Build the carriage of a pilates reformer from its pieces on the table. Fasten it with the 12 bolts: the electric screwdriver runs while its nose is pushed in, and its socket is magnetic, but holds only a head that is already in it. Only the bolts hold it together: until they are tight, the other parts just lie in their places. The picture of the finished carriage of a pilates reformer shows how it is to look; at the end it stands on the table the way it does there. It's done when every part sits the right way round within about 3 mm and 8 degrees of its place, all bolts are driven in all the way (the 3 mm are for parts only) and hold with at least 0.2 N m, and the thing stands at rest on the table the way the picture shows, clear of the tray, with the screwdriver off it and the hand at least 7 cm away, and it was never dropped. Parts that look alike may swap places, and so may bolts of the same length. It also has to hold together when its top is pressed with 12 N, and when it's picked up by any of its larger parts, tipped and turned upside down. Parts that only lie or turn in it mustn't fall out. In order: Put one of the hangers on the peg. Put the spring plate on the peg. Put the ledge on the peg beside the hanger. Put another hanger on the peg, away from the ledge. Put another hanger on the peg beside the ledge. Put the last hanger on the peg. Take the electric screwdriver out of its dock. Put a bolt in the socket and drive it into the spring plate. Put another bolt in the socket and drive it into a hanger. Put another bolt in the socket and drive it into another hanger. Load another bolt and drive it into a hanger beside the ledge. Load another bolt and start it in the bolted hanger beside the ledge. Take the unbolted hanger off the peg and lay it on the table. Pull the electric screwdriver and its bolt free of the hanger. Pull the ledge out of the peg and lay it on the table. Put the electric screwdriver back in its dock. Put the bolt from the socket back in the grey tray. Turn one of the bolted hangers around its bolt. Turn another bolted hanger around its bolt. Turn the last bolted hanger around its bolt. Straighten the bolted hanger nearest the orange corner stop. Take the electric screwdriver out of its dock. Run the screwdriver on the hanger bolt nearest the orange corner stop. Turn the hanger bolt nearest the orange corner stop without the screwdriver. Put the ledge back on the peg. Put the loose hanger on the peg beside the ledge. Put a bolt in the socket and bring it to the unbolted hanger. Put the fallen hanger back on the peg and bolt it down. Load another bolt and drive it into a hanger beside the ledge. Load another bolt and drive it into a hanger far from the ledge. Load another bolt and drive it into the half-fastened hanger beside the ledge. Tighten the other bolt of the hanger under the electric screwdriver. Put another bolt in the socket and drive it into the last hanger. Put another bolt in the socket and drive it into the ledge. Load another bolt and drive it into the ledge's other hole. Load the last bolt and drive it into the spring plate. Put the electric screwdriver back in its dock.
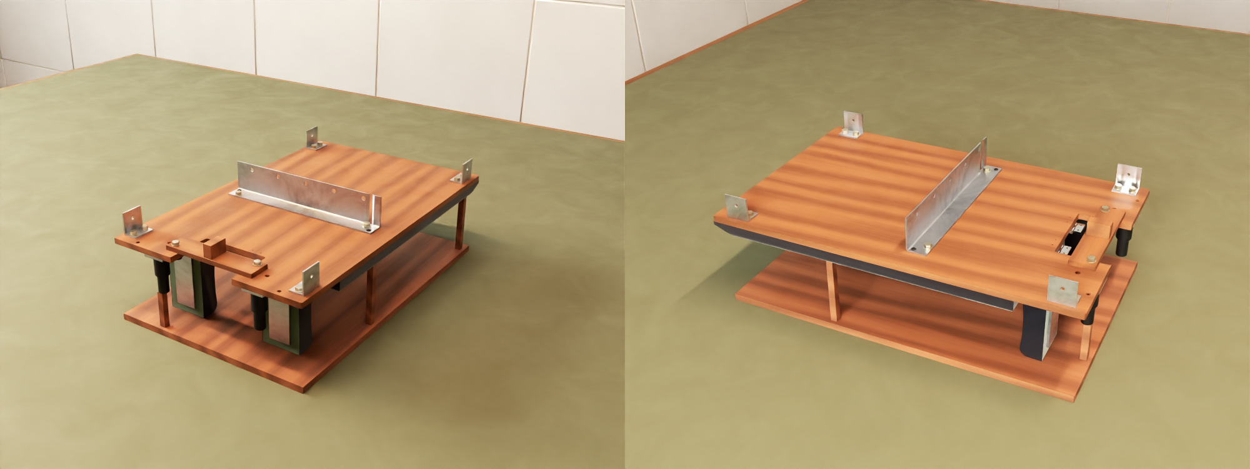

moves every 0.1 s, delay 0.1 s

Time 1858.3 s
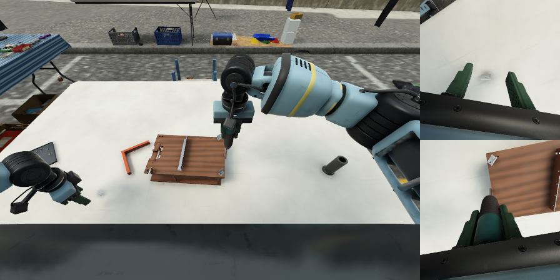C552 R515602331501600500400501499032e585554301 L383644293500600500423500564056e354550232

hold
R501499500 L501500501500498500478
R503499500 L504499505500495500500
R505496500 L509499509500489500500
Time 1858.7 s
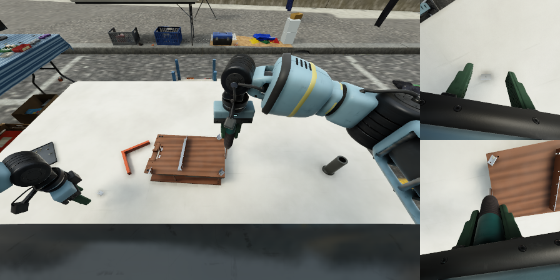C552 R516602331500600500400500499032e586554301 L384644294500600500421500561041e354550233

R505491500 L513501514500482500500
R505483500 L513505515500480500500
R506473500e505483500 L509510509500488500500
R506469500 L504511503500496500500e503500512
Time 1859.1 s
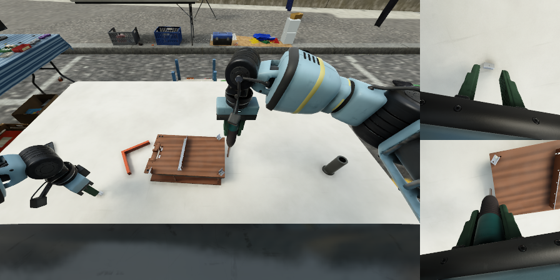C552 R518596331500600500400500499032e588550301 L388646299500600500409500541034e356551241

R505475499 L500507500
R503486499 L500502501
R501493500
R500496500 L500501500
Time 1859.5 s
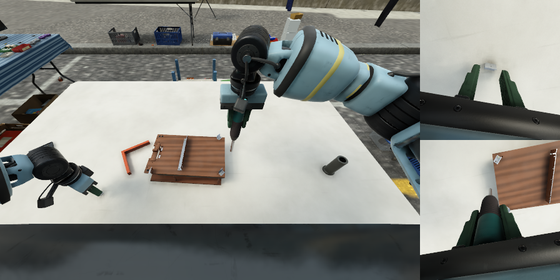C552 R520588331500600500400500499032e589546300 L389648299500600500409500541034e356551243

hold
hold
hold
hold
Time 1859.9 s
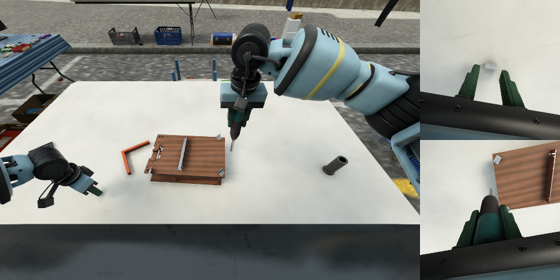C552 R520588331500600500400500499032e589546300 L389648299500600500409500541034e356551243

hold
hold
hold
hold
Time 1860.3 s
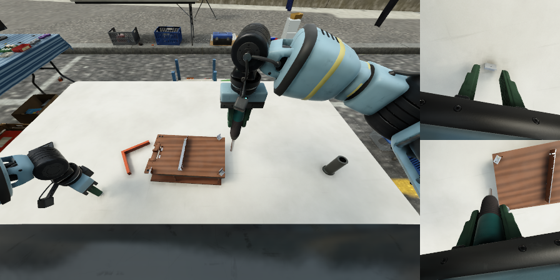C552 R520588331500600500400500499032e589546300 L389648299500600500409500541034e356551243

hold
hold
hold
hold
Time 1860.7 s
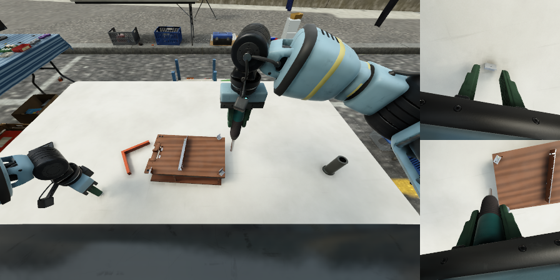C552 R520588331500600500400500499032e589546300 L389648299500600500409500541034e356551243

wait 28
L500502500
L500505500
L500509500
L500510500
L500511499
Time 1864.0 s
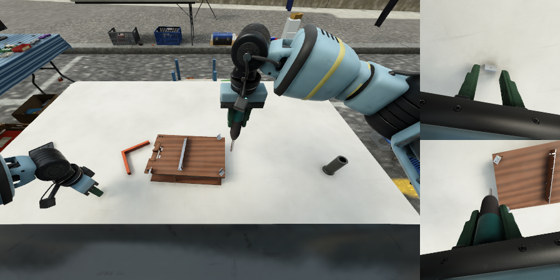C552 R520588331500600500400500499032e589546300 L389650299500600500409500541034e357551244

L500509500
L500506500
hold
L500501500
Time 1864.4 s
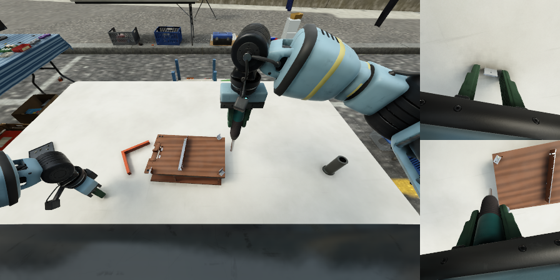C552 R520588331500600500400500499032e589546300 L389654299500600500409500541034e357552246

L500500500500501500475
hold
L500500500500500500500
hold
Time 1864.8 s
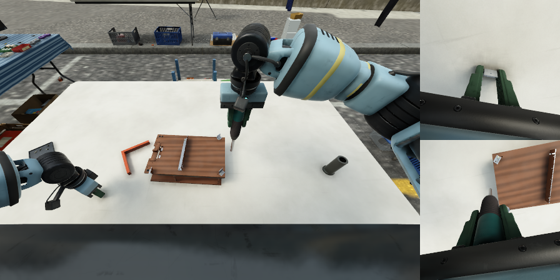C552 R520588331500600500400500499032e589546300 L389654299500600499409500541019e357552246

hold
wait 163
L500497500
L500493500
L501486501500501500500
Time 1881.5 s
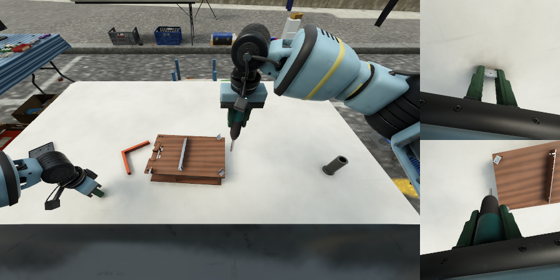C552 R520588331500600500400500499032e589546300 L389652299500600500409500542019e357552245

L503478503500503500500
L508474509500509500500
L516475517500518500500
L521480523500525500500
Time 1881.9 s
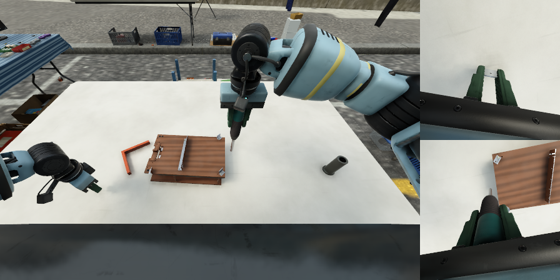C552 R520588331500600500400500499032e589546300 L393641305500600500419500558019e357550245

L522486525500530500500e510494528
L522489524500532500500
L521490524500532500500
L521491523500533500500
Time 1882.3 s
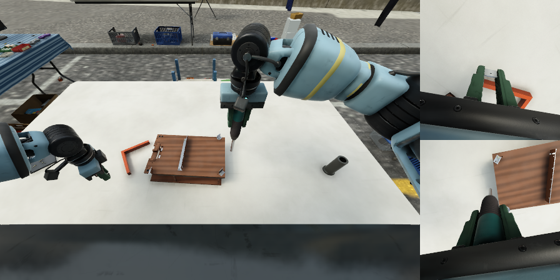C552 R520588331500600500400500499032e589546300 L402637313500600500449500586019e361548257

L521492523500533500500
L521493522500534500500e515495525
L520493521500534500500
L519492521500534500500
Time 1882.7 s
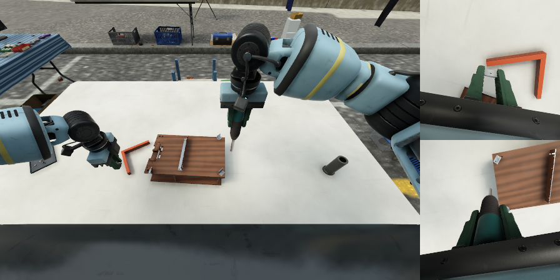C552 R520588331500600500400500499032e589546300 L412633324500600499503501600019e368546268

L519492521500534500500
L519492521500534500500e516496520
L519492521501534500500
L519492520501534500500
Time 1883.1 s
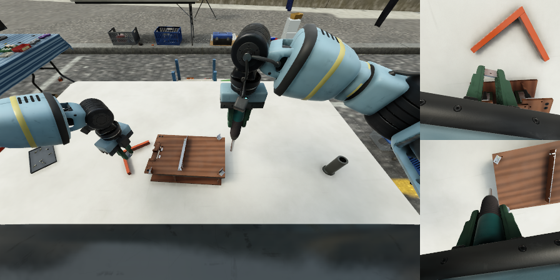C552 R520588331501600500400501499032e589546300 L419630332499600499546501589019e375545276

L519492521500534500500
L519492522500534500500e520496519
L520491523500534500500
L521490523500533500500
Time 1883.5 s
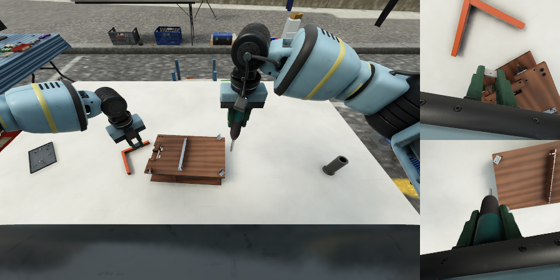C552 R520588331501600500400501499032e589546300 L427626341499600500584501555019e383544284

L522491524500532500500
L523492525500531500500
L524492526500529500500e530500518
L523495525501525499500
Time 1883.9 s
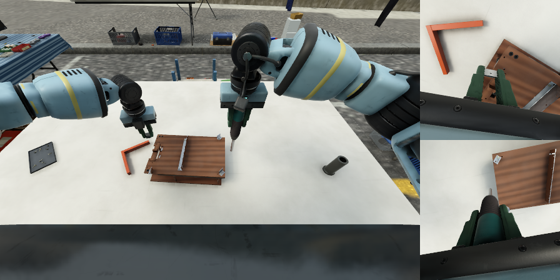C552 R520587331500600500400500499032e589546300 L439622354500600499600500508019e395545292

L519503521501517500500
L512510513500510500500
R500499500 L505508506
L501506501
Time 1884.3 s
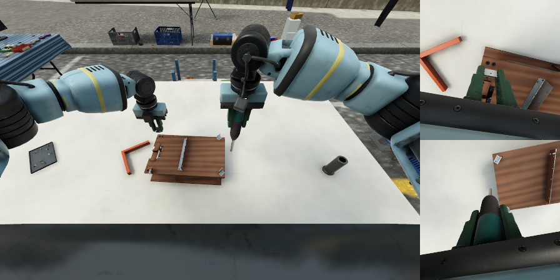C552 R520588331500600500400500499032e589546300 L443625359500600499600500495019e402548297

L500505499
hold
L499501500
hold
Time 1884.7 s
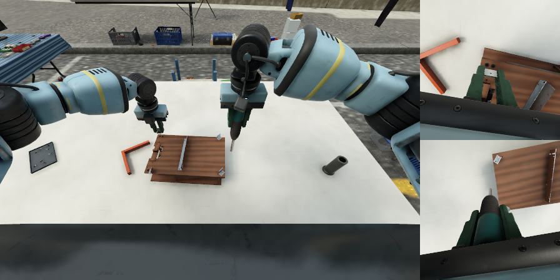C552 R520588331500600500400500499032e589546300 L443627358500600500600500495019e403549297

hold
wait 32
L500501500
L501503501500501500500
L501506501
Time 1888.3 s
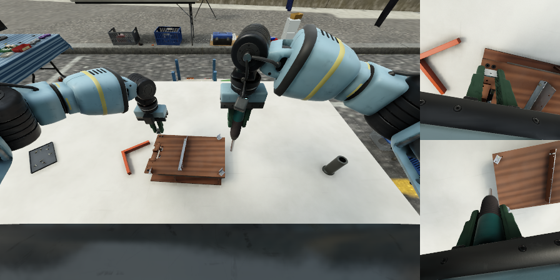C552 R520588331500600500400500499032e589546300 L443627359500600500600500494019e403549297

L501508501
L500510500499500500500
L500510500
L500507500
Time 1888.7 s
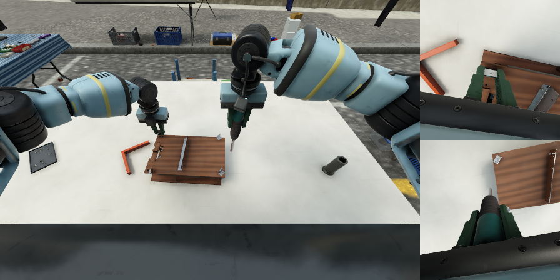C552 R520588331500600500400500499032e589546300 L443632359500600499600500494019e404552297

L501504500
L500502499
L500501499
hold
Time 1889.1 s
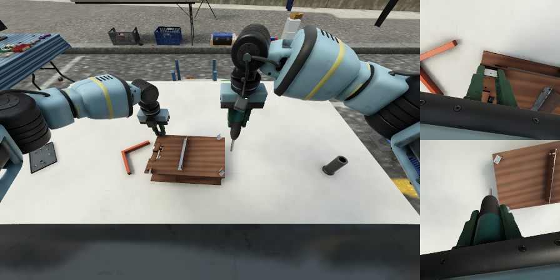C552 R520588331500600500400500499032e589546300 L443633359500600499600500494019e405553297

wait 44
L500501500499501500500
hold
L500501500
hold
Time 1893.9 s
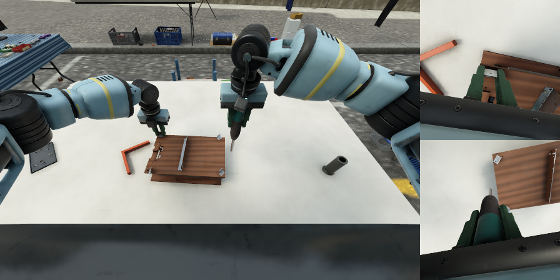C552 R520588331500600500400500499032e589546300 L443633359500600498600500493019e405553297

L499501500
hold
L500501500
L500501500
L500501500
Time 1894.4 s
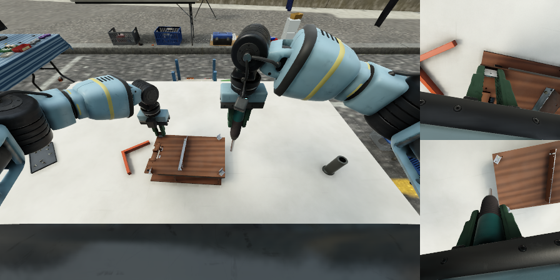C552 R520588331500600500400500499032e589546300 L443634359500600498600500493019e405553297

hold
L500501500
hold
hold
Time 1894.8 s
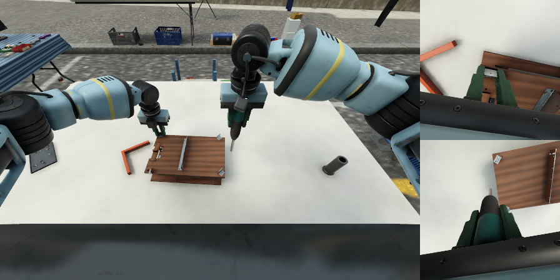C552 R520588331500600500400500499032e589546300 L443634359500600498600500493019e405554297

hold
L500500500
hold
hold
